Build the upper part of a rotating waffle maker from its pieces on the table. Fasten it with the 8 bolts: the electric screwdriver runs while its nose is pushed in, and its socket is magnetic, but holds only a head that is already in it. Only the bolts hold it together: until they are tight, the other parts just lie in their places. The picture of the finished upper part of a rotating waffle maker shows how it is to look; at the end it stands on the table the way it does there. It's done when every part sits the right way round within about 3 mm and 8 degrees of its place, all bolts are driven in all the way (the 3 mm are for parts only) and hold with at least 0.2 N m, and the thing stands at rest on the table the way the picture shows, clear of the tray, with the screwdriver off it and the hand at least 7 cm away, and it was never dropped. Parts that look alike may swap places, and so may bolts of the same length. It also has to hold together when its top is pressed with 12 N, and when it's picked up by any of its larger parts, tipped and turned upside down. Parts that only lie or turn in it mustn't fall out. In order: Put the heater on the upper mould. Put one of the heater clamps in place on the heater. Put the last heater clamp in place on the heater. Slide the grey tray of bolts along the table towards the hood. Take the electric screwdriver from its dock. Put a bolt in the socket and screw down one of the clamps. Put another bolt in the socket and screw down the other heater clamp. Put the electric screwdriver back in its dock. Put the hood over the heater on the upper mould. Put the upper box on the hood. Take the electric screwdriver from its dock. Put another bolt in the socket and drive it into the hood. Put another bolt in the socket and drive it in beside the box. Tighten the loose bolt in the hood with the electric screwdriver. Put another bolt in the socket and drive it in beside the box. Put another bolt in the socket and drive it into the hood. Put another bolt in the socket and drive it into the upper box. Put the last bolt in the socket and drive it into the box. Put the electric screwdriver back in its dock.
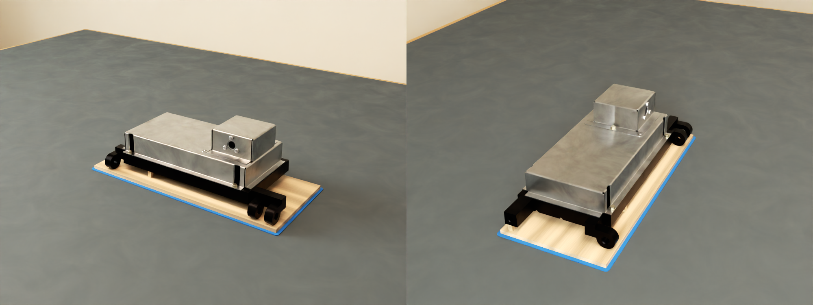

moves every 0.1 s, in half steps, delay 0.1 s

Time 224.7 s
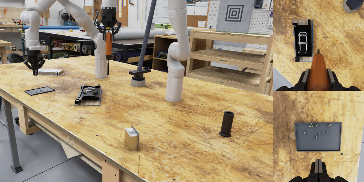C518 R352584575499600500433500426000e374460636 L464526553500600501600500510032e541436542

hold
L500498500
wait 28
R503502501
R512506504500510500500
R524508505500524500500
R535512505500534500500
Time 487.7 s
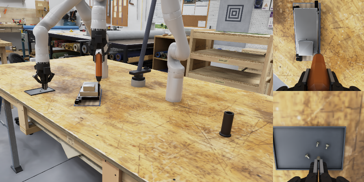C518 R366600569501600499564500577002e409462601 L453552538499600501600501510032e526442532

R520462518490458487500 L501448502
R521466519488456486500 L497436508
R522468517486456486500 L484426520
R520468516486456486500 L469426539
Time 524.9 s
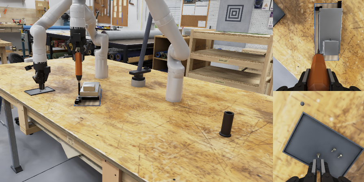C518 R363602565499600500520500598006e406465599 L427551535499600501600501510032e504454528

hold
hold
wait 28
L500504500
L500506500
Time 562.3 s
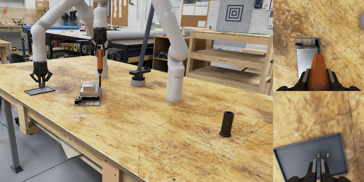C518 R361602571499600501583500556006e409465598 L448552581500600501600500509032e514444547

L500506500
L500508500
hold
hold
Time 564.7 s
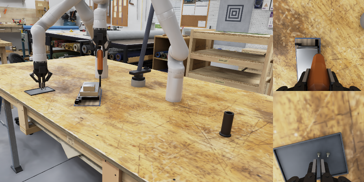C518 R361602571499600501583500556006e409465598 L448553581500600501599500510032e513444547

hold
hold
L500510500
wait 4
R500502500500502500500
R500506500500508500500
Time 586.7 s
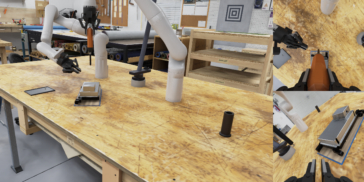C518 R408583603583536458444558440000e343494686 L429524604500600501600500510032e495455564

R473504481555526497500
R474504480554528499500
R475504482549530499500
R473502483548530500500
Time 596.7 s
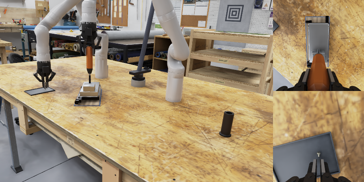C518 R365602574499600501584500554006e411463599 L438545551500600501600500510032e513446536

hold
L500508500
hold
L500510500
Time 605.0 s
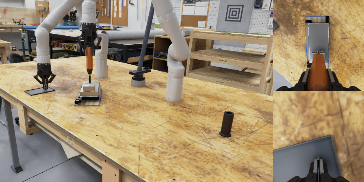C518 R364606575499600501584501554002e409465598 L438546551500600500600500510032e513446536

R500500500 L500510500
R502484499 L502502499
R503466501499494498500 L502494499
R510454504495478493500 L501484502
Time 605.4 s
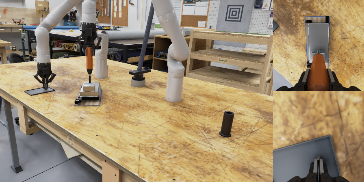C518 R365603575499600501584500554002e409464599 L438546551499600501600500510032e513446536

R516458513493462488500 L500476504
R521462515490454487500 L500454506
R521466515488452486500 L496436512
R523470514488454486500 L492436534
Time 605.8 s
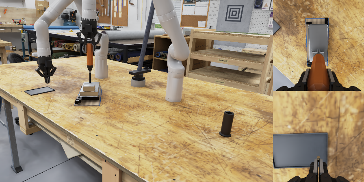C518 R368595577507600496566498575002e406457609 L438539552500600501600500510032e514446537

R520470511486454486500 L487442562
R522472512485454489500 L485456584
R519474514483456490500 L483472596
R521478513482456488500 L484482602
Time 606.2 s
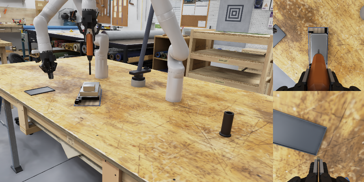C518 R373588580519598489533504594002e399451623 L435529568500600501600500510032e510446544

R521480513480456489500 L484480602
R519482514479458491500 L482480598
R517484515480460493500 L483484596
R518488512480460493500 L484484598
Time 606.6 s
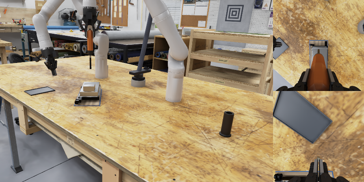C518 R378584583530594483502517599002e393450631 L432525589500600501600500510032e502450554

R520488511477460492500 L483482600
R521492513477460492500 L484484591
R519494514476462495500 L486488575
R519494514476462495500 L490496554
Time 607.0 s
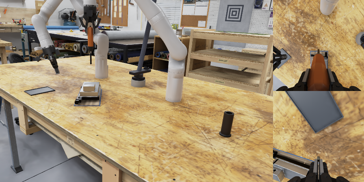C518 R382582586540589478475533591002e387451638 L428522608500600500600500510032e494457567

R519494514474464495500 L494498537
R521496513472464496500 L495502519
R521498513472464494500 L497504508
R519498514470464495500 L497506499
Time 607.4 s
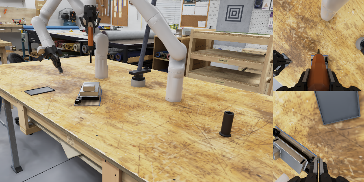C518 R386581588547584474455548575002e382452644 L427523614500600501600500510032e492459571

R519498514468464496500 L499504498
R521498513469466498500
R521498513467466499500 L502500499
R521498513465466499500
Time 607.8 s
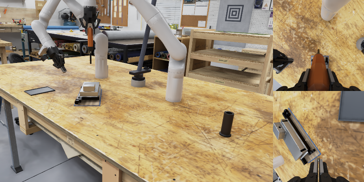C518 R390580591557577470440564548002e374455651 L427524614500600501600500510032e492459570

R521500513462466498500
R521500515462466498500
R520500516461466499500
R521498515460468502500
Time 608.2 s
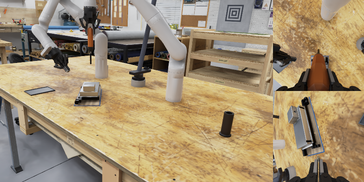C518 R395580595566566465432573507002e364463661 L427524614500600501600500510032e492458570

R521498515458470502500
R522498517455470501500
R522500517453470502500
R524498516451470503500
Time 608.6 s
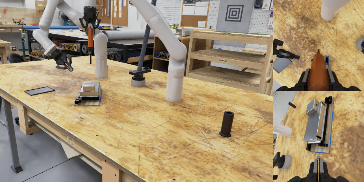C518 R399580598573556461433569473002e357469669 L427524614500600501600500510032e492458570

R525498518450470504500
R525498518448472504500
R527498519445474503500
R528498521443474504500
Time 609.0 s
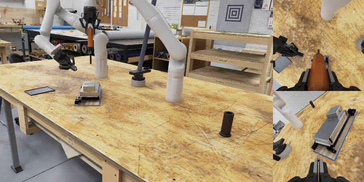C518 R405579602581541458442545433002e347486685 L427524614500600501600500510032e492458570

R531498522441476505500
R536498524442480507500
R546498533444484506500
R550500538457488505500
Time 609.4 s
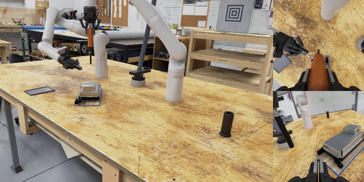C518 R413579608586526456453509412002e342504699 L427524614500600501600500510032e492458570

R548502537477492503500
R538506530
R529508523
R521510513
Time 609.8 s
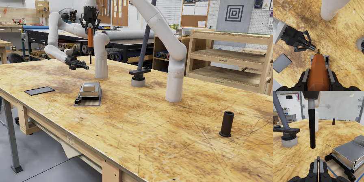C518 R421580614587523456455499410002e342509706 L427524614500600501600500510032e492459570

R512508504
R507504497
R505502496
R504500498
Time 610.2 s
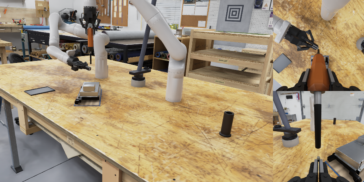C518 R424581615587523457456499410002e342511706 L427524614500600501600500510032e492459570

R504500498
hold
hold
hold
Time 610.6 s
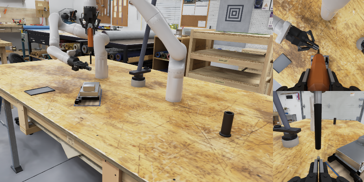C518 R424581615587523457456499410002e342511706 L427524614500600501600500510032e492459570

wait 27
L499500498
L499504498
L499508498
L500510500
L500510500
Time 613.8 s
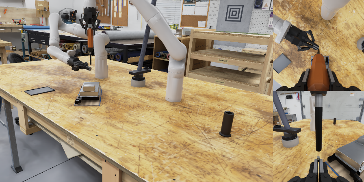C518 R424581615587523457456499410002e342511706 L427525613500600501600500510032e492459570

L500508500
L500506500
L502506499
L502506499
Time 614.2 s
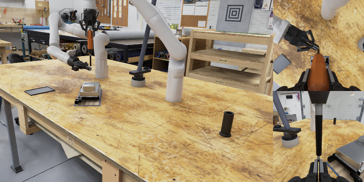C518 R424581615587523457456499410002e342511706 L427528613500600501600500510032e492458569

L500506500
L500506500
L500508500
L500512500
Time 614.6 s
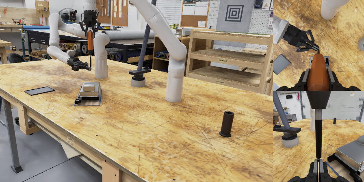C518 R424582615587523457456499410002e342511706 L427529613500600501600500510032e492458569

R502496499497500497500 L500514500
R503496501495500493500 L500512500
R503496501495500489500 L498510501
R502496499495500487500
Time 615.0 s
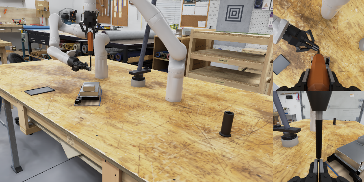C518 R424582615587522456455498411002e342513707 L427530613499600501600501510032e492458568

R502498499495500487500
R503498501493500488500 L500506500
L498502501
L500498500
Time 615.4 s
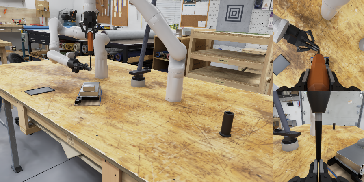C518 R424582615588513455455499411002e340521708 L427531613500600501600500510032e492458569

L500496500
hold
hold
R499500498499500498500
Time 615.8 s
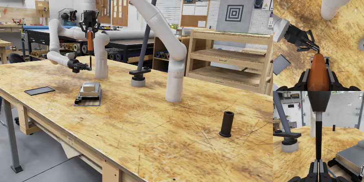C518 R425582615589511455455499411002e340522708 L427530614500600501600500510032e492459569

hold
hold
hold
hold
hold
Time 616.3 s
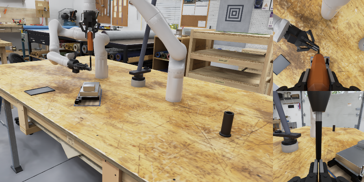C518 R425582615589511455455499411002e340523708 L427530613500600501600500510032e492459569

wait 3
R500500500500500500514
R500500500500500500509
hold
R500500500
hold
hold
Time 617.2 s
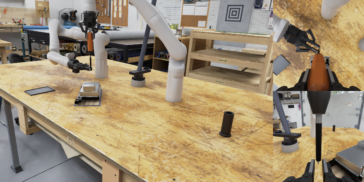C518 R425582615589511455455499411015e340523708 L427531614500600501600500510032e491459569

hold
hold
hold
hold
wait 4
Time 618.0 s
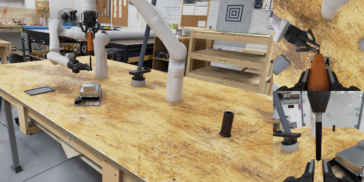C518 R425582615589511455455499411015e340523708 L427530614500600501600500510032e492458569

hold
L500494500
L501480497
L503464492
L511462465
R497498499500500500506 L520474433
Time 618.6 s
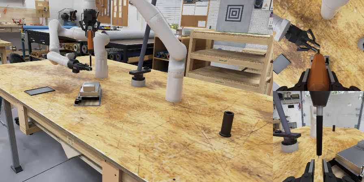C518 R425582615589511455455499411015e340523708 L427527613500600501600500510032e492458569

R485494495503500501500 L525492409
R468490490504502505533 L531502403
R454484484506506510500 L532506400
R447482481511512515535e520422500 L531506396
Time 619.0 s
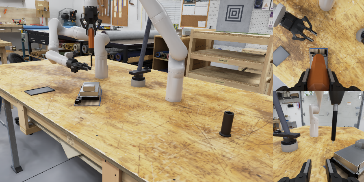C518 R421581614588513455455499411039e341520708 L432525596499600501600501509032e501450557

R445482482511514517500 L531506398
R444482480511516517521 L530508401
R440482480511518517500 L531508403
R438482480511518517500 L530510399
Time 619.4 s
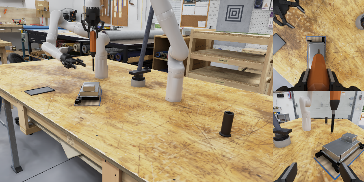C518 R408576609580529447445501416085e347499709 L440527572499600501600501509032e516444545

R448484485509516516500 L530510399
R465488489505512511500 L531512403
R482494494502506506500 L528516415
L520522433
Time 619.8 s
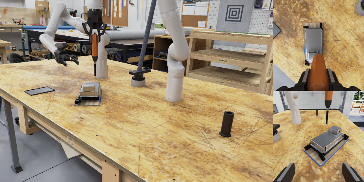C518 R399573606572539442437499422085e352490709 L446530553499600501600500509032e523441540

L514526460
L507526480
L502526495
L501524497
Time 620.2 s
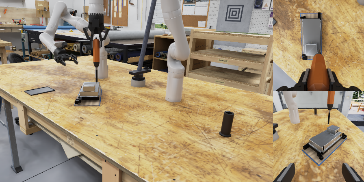C518 R398573606571540442437499423085e353489709 L449536543500600501600500509032e526441537

L500522500
L500520500
L498512501
L500504500
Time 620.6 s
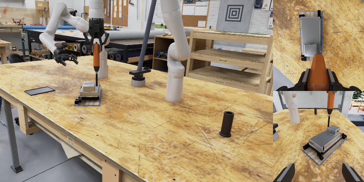C518 R398573606571539442437499423085e353489709 L449541543500600501600500510032e525441537

L500498500
hold
hold
hold
hold
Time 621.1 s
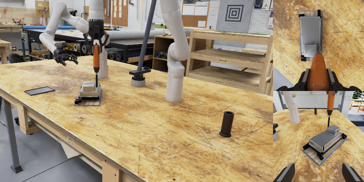C518 R398573606571539442437499423085e353489709 L449542543500600501600500510032e525441536

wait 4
L497500499
L496500500
L495502498
L496502500
